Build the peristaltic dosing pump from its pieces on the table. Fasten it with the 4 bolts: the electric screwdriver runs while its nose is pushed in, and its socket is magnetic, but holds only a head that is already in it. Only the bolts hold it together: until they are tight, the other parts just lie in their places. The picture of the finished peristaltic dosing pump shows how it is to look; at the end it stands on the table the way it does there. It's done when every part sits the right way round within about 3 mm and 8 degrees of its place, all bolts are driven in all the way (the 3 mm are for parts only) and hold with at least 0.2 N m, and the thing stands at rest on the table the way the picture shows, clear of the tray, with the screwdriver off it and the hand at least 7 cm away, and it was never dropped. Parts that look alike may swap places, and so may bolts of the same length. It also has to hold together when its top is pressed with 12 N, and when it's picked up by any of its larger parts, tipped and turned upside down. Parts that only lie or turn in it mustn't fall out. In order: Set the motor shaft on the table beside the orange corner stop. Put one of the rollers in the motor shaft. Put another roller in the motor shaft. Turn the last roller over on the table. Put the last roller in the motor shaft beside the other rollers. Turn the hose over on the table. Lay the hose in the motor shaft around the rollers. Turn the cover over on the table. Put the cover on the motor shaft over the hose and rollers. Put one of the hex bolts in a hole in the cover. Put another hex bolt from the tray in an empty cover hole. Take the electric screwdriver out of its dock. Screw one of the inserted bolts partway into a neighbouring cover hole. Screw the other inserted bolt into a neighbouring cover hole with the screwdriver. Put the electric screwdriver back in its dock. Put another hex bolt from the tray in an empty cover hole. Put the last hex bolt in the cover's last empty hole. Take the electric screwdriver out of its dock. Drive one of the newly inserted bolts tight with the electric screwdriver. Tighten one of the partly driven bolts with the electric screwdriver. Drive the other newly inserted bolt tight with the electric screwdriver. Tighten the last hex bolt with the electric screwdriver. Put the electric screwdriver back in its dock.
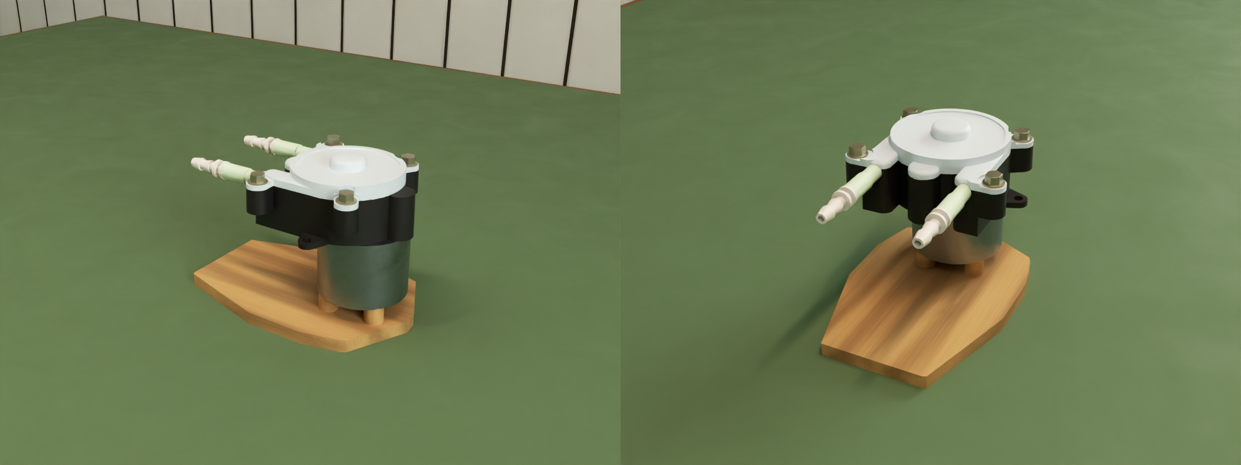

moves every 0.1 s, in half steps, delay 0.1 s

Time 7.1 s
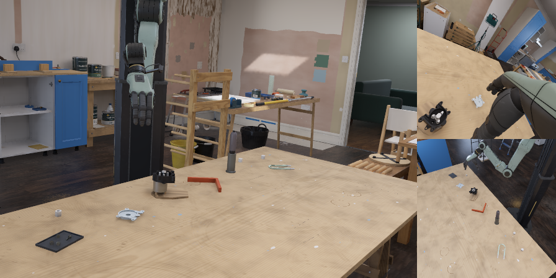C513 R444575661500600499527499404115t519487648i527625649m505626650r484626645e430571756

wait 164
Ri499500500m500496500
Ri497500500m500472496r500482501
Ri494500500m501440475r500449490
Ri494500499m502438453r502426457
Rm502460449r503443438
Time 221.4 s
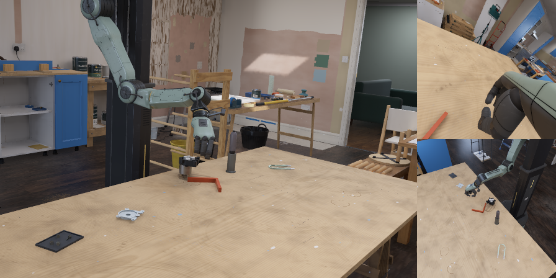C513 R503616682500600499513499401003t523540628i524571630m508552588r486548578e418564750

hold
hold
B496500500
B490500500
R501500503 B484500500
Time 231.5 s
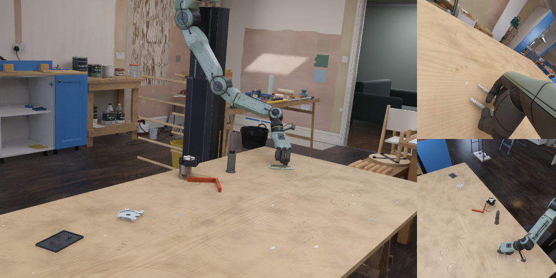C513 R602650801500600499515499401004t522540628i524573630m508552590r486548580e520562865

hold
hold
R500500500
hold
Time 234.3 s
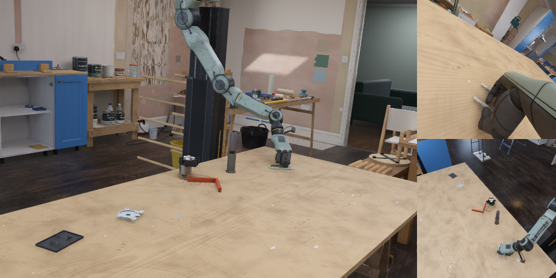C513 R603652801501600499515499401002t522541628i524572631m508552590r486548580e523560863

Rt500503500i500498500
Rt500500499i500499499m500500499r500500499
Rt500502498i500497498m500500497r500500497
Rm500499496r500500496
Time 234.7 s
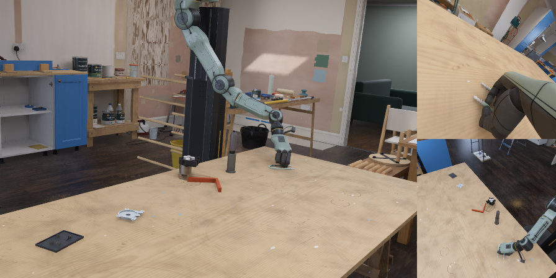C513 R603652801501600499515499401000t522544629i524569631m508552590r486548580e523560863

Rm500500496
Rm500500496r500500497
Rm500500497r500501497
Rm500500497
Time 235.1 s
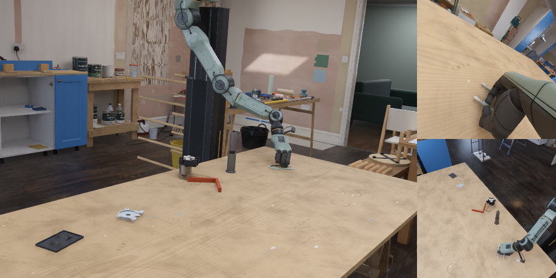C513 R603652801500600499515499401000t522544628i525568630m508552585r486549576e523560863

Rm500501498r500501498
Rt501503499m500501498
R500498500
R500482500500498500500
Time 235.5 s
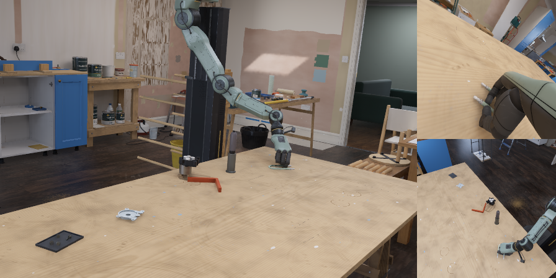C513 R603652801500600499515499401000t522544628i525568630m508553581r486550573e523560863

R500466500500494500500
R498470499498486499500
R494486498500476500500
R492496497500468500500
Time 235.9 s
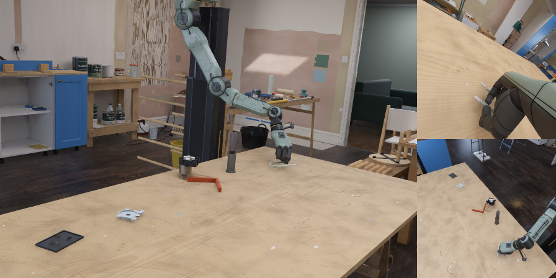C513 R602647801501600499523499403000t523544628i525568630m508553581r486550573e518563865

R490500498500464500500
R490500498500464500500
R490498498501464498500
R491500497501464498500
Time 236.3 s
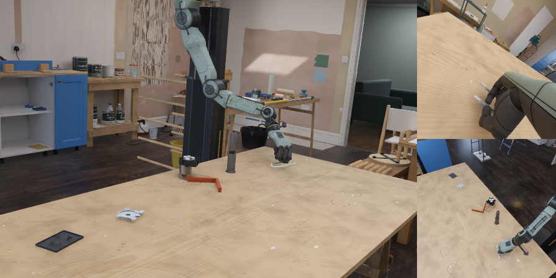C513 R600646800500600499548499412000t523544628i525568630m508553581r486550573e511567866

R491500497500464500500
R491500497500464500500
R492498497501464498500
R490500498501464498500
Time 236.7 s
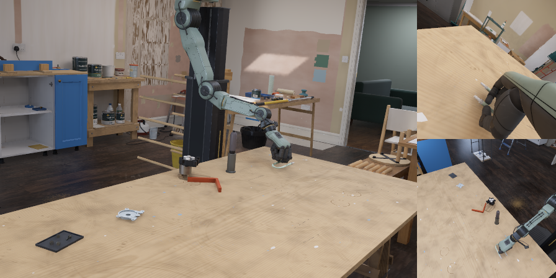C513 R598646799501600499570499429000t523544628i525568630m508553581r486550573e505569865

R489500500500464500500i500497499
R492500499500464500500
R492500497502464501500
R492500497502464501500
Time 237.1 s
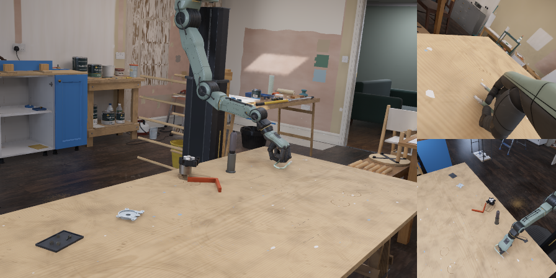C513 R596646799501600499587499451000t523544628i525568630m508553581r486550573e502570863

R491500497500464500500
R491500497500464500500
R492498499500464500500
R492498499501464498500
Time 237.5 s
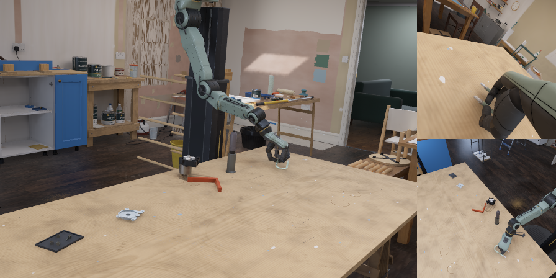C513 R595646798501600499597499477000t523544628i525568630m508553581r486550573e503568858

R492500497503464499500
R491500497502466501500
R490500498500466500500
R492508499500470500500
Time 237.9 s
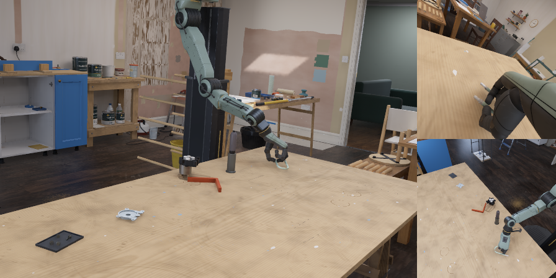C513 R593647798501600499600499504000t523544628i525568630m508553581r486550573e505565852

R494516500502476501500
R496522500501486503500
R498524499
R498516499500500500500
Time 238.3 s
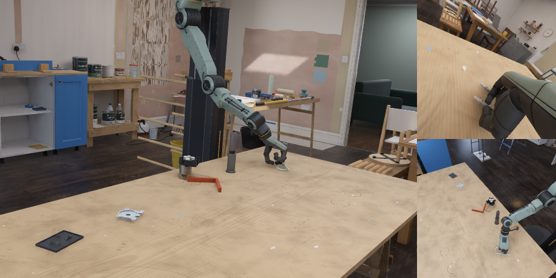C513 R592651798500600500598500519000t523544628i525568630m508553581r486550573e509560845

hold
hold
hold
hold
Rt500501500i500499500
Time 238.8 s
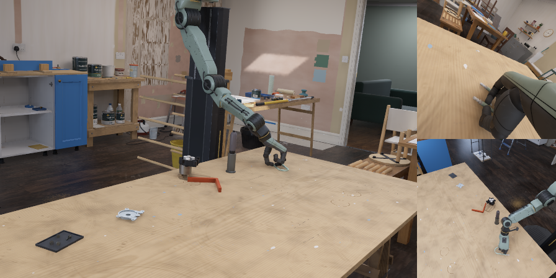C513 R592652797501600500598499519000t523544628i525567630m508553581r486550573e510559844

Rt500499500i500501500
hold
Rt500499500i500501500
Rt500499500i500501500
Rt500497500i499503500
hold
Ri499503500m500500503r500499502
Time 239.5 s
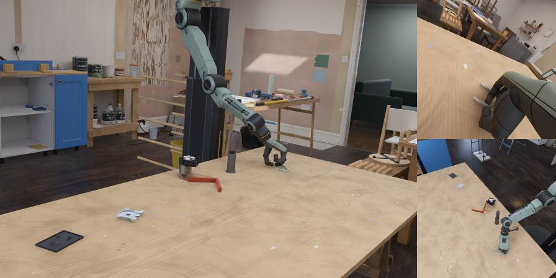C513 R592652797501600500598499519000t522542628i524570630m508553581r486550573e510559844

Ri500502500m500500505r500499504
Rm500500506r500499505
Rm500499504r500500505
Rm500500503r500500503
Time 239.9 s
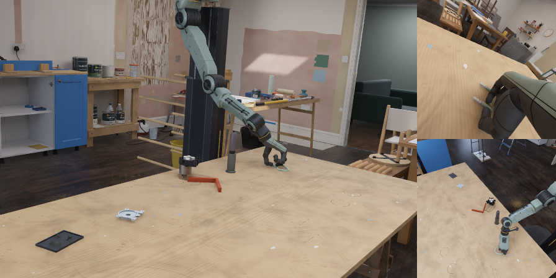C513 R592652797501600500598499519004t522540628i524573630m508553586r486549576e510559844

Rm499500502r500500502
hold
Rm500500501
hold
Rt500499500
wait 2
Rt500500501
hold
